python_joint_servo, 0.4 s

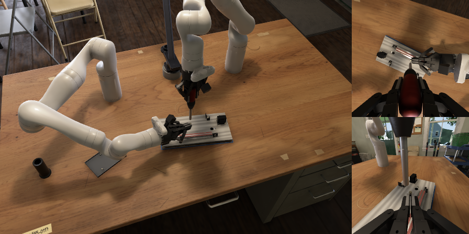R joints -42 89 -66 103 2 41 107, 429 -75 94, -25 93 -27, 97 25 -1, 2. L joints 80 40 62 74 -34 85 -36, 416 -52 272, 2 1 -100, 26 -96 0, 32. Camera 1155 -357 1109, -60 20 -77, 31 95 0
right.servo_j([-0.734, 1.562, -1.156, 1.796, 0.042, 0.720, 1.865])
right.gripper.move(0.002)
left.servo_j([1.390, 0.693, 1.090, 1.291, -0.590, 1.480, -0.632])
left.gripper.move(0.032)

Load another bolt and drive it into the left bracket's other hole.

right.servo_j([-0.731, 1.565, -1.159, 1.796, 0.046, 0.718, 1.872])
right.gripper.move(0.000)
left.servo_j([1.386, 0.694, 1.088, 1.291, -0.591, 1.478, -0.629])
left.gripper.move(0.000)
